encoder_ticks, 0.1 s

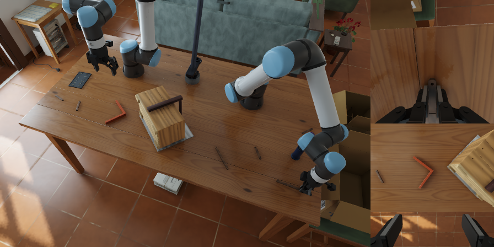R joints 0 -9 92 83 90 0, 484 -284 388, 0 0 -100, 0 100 0, 85. L joints -48 30 102 130 88 -141, 566 767 27, 1 -5 -100, 100 -6 1, 11. Camera 1204 375 1169, -57 -20 -80, -34 94 0
2052,1948,3097,2998,3072,2052,85,1502,2389,3208,3527,3052,441,11

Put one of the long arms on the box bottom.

2053,1952,3094,2994,3061,2044,46,1503,2385,3206,3522,3051,441,0
